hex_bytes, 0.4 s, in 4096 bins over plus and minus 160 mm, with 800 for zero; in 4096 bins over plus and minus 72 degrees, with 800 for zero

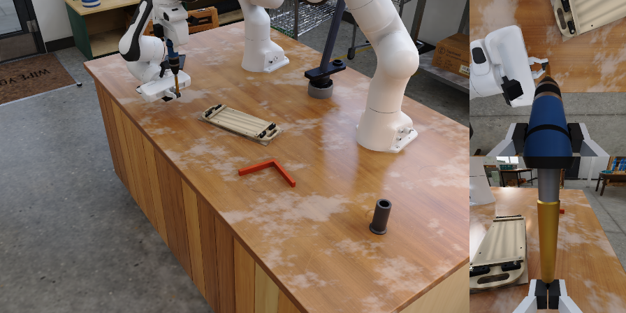R -229 821 1464, 68 14 -72, -73 0 -69, 1. L -226 626 1457, 2 100 0, 54 -1 -84, 37. Camera 917, -1 60 80, 100 2 0

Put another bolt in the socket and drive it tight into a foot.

800800800800800800CD5800800800800800800FFF
